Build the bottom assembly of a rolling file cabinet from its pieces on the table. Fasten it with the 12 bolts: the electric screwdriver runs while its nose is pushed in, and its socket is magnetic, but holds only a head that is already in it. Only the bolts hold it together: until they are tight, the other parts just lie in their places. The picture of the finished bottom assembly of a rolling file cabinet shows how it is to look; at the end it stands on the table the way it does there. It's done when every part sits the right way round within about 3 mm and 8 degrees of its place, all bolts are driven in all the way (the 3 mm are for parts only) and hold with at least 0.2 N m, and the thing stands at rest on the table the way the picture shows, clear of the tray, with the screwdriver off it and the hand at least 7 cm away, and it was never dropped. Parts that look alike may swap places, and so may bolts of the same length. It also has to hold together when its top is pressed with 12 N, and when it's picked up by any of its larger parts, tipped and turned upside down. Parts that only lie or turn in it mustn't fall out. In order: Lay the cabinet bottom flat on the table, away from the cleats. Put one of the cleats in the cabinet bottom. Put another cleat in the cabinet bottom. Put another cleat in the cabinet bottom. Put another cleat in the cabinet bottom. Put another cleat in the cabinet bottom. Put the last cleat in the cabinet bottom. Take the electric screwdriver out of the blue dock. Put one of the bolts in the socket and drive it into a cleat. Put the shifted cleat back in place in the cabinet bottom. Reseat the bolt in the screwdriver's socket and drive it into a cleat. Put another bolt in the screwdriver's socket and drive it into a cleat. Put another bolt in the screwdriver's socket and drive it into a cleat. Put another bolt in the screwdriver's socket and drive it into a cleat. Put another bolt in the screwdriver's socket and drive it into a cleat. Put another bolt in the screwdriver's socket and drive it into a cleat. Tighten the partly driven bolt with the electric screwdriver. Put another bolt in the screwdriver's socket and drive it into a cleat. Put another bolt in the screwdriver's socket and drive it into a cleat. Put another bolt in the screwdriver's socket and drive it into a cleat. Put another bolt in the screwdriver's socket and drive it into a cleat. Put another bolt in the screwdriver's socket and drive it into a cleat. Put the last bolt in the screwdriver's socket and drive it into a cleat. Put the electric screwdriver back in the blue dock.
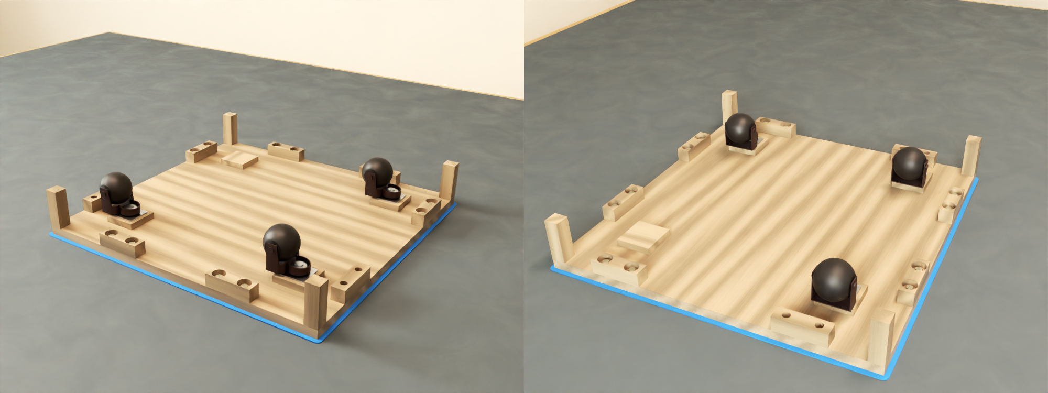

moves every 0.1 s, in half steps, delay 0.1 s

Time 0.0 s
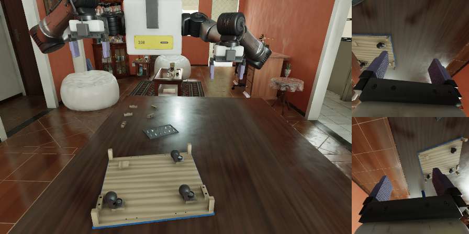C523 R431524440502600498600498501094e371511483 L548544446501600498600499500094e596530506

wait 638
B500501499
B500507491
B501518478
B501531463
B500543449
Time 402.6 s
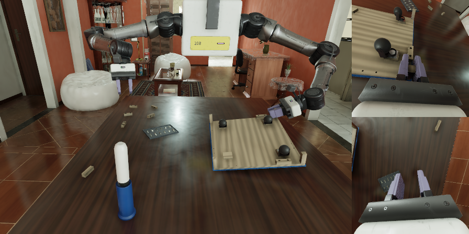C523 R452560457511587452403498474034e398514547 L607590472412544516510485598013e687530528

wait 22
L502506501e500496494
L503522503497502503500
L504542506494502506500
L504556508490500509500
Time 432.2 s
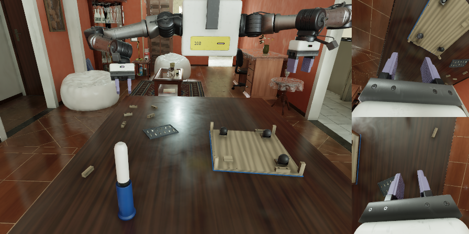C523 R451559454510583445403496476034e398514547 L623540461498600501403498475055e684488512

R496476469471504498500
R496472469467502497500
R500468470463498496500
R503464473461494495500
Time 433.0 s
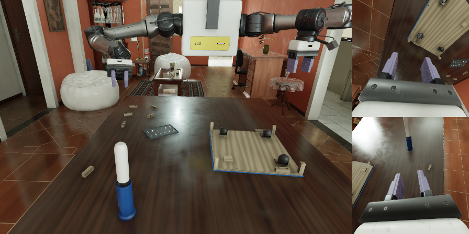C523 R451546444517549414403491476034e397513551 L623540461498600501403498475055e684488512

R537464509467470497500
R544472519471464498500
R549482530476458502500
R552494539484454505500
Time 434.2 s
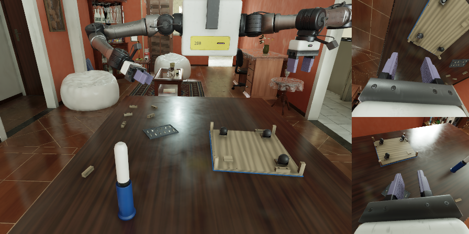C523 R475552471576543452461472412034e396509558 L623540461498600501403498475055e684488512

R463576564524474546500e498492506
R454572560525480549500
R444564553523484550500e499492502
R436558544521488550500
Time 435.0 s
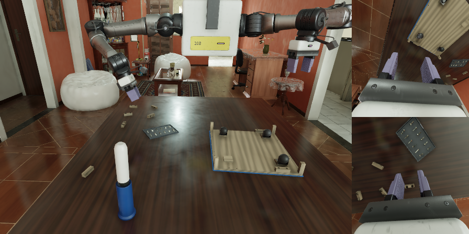C523 R456579492537592491497491400034e396506559 L623540461498600501403498475055e684488512

R444518516508502537500e501502504
R449512512506502532500
R458508507504502527500
R466506507503502522500
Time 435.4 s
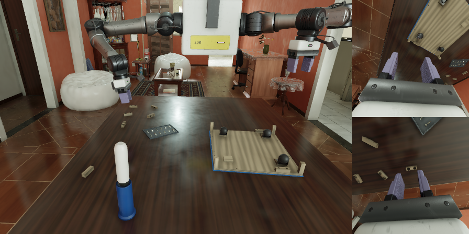C523 R444583495511599497497497400034e396505559 L623540461498600501403498475055e684487512

R475502506500502517500
R484500503501502511500
R494500500
R498500499
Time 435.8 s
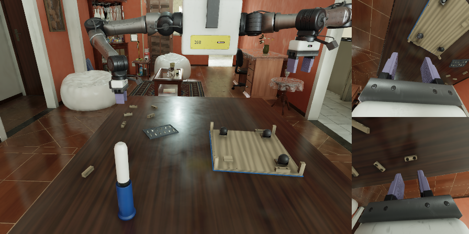C523 R438584497499600498496498400034e395504559 L623540461498600501403498475055e684488512

hold
hold
hold
hold
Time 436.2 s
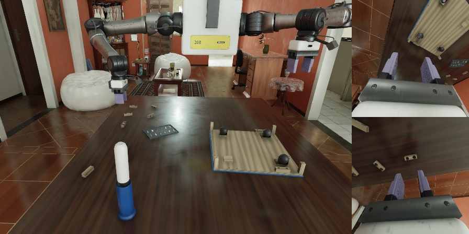C523 R438584497498600498496498400034e396504559 L623540461498600501403498475055e684488512

R500502500500500500509
R500514500
R502534501500500500522
R503556503
R503570503500500500519
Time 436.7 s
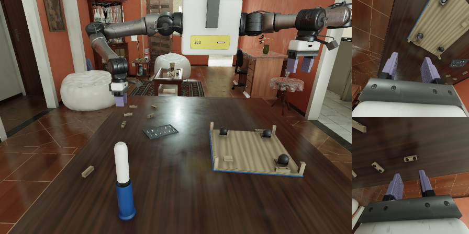C523 R438589497498600498496498400043e396509560 L623540461498600501403498475055e684488512

R500574500
R499568497
R499558497
R498546499
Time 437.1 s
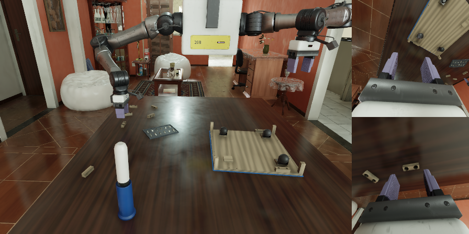C523 R438603497498600499496499400058e400525563 L623540461498600501403498475055e684488512

R500526500
R500510500
hold
hold
hold
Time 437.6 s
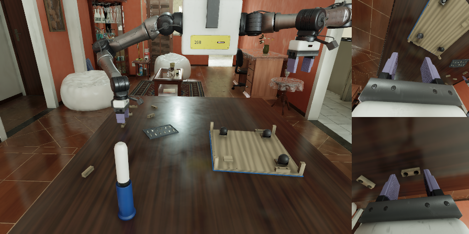C523 R438608496498600498496498400058e402530563 L623540461498600501403498475055e684488512

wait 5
R500502500500500500503
R498514499
R498528499
R500534500500498500500
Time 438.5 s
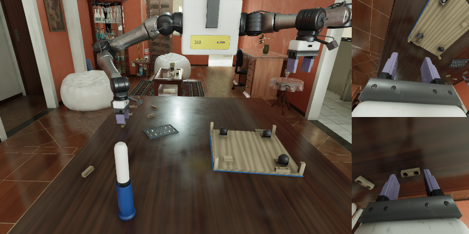C523 R438610496498600498496498400061e402531563 L623540461498600501403498475055e684488512

R502528501500498500495
R501516498
hold
R498500499498500499505
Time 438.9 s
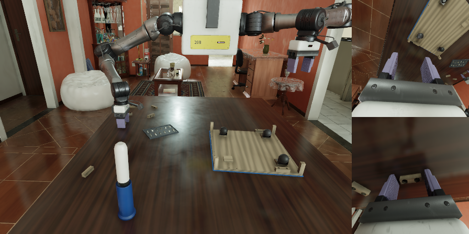C523 R438615496498600499496498400058e404535564 L623540461498600501403498475055e684488512

R500500500498500499460
R500500500500500500460
R500500500500500500460
R500500500
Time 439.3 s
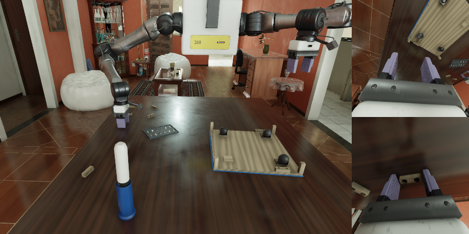C523 R438615496498600498497498400052e404535564 L623540461498600501403498475055e684488512

R500500500500500500460
R500500500500500500490
R500500500500500500490
R500500500500500500490
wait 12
R500496500
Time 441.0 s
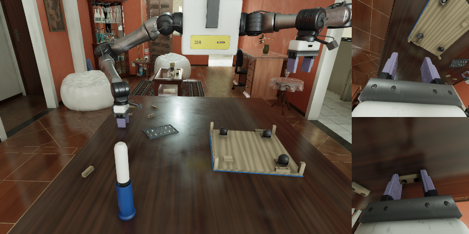C523 R438615496498600498497498400046e404535564 L623540461498600501403498475055e684488512

R499480502
R500458500
R515446493
R539448486
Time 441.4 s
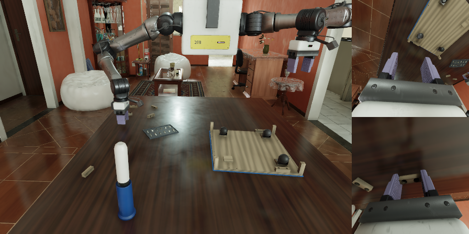C523 R438609496498600498497498400046e402532564 L623540461498600501403498475055e684488512

R569464477500502500500
R590480472
R602488469
R602490468e558590454
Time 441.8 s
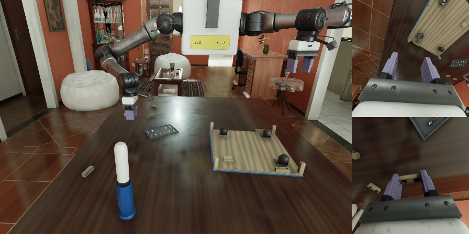C523 R453602491498600498496498400046e405538559 L623540461498600501403498475055e684488512

R600488469500502500500
R598488468
R598486468
R600488469
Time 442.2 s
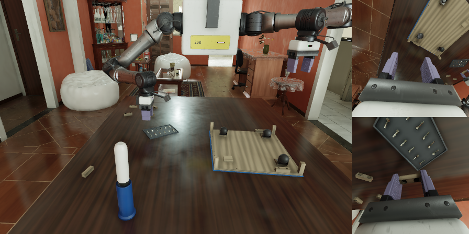C523 R473600485498600498495498400046e417555549 L623540461498600501403498475055e684488512

R602488469500502500500e563536427
R601488471e551512414
R599490471e545496407
R597492470e550494411
